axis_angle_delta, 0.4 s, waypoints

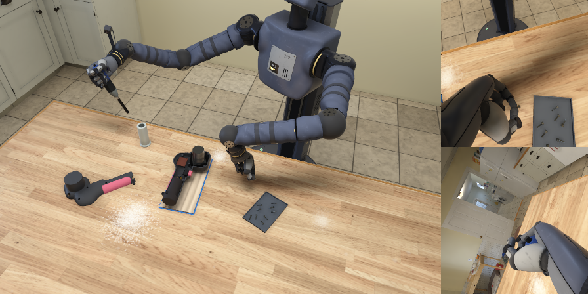R 768 -290 355, 46 88 8, 87 -43 -25, 0, tips 37 64 102, 20 39 69, 5 37 69, -9 34 68, -23 32 67. L 517 231 62, 18 57 -80, 73 47 50, 0, tips 18 -40 106, 19 -52 107, 6 -45 62, -10 -43 56, -22 -42 51. Base. Camera 1151 725 1016, -49 -52 -70, -73 69 0

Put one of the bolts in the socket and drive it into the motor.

right position: 0.6 7.3 0.3; rotation: 0.68 0.72 0.15 9.3; thumb: -0.2 1.0 -0.5; index: 0.0 0.6 -1.7; middle: -0.1 0.6 -1.9; ring: 0.0 0.6 -2.1; little: 0.1 0.6 -2.2
left position: -0.3 -2.9 2.2; rotation: 0.00 -0.37 0.93 33.4; thumb: 0.2 -1.1 -0.6; index: 0.3 1.2 -0.8; middle: 0.0 0.1 0.1; ring: 0.0 0.0 0.0; little: 0.1 0.2 0.1
base: 0.0 0.0 0.0
